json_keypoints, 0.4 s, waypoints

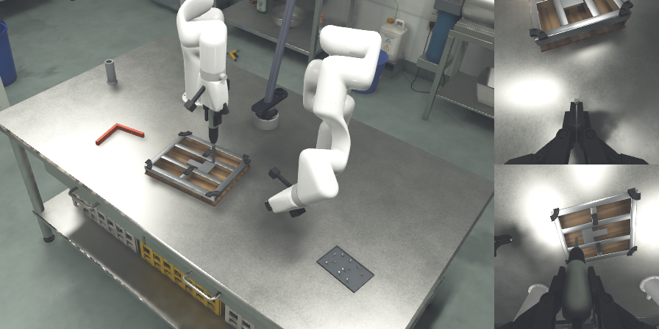R 401 75 1046, 0 0 -100, -9 -100 0, 31. L 414 340 830, -3 -67 -74, -99 13 -9, 2. Camera 1370 961 1989, -60 -46 -66, -63 78 3
{"right": {"points": [400.8, 75.6, 1165.7, 402.9, 100.6, 1045.6, 398.4, 49.6, 1045.8]}, "left": {"points": [417.3, 420.2, 919.1, 403.3, 341.0, 829.4, 425.0, 338.0, 831.3]}}

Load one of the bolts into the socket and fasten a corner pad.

{"right": {"points": [400.8, 75.6, 1166.7, 401.5, 85.1, 1046.7, 399.8, 65.2, 1046.7]}, "left": {"points": [412.5, 353.4, 881.4, 394.6, 254.1, 815.8, 414.5, 252.2, 816.2]}}
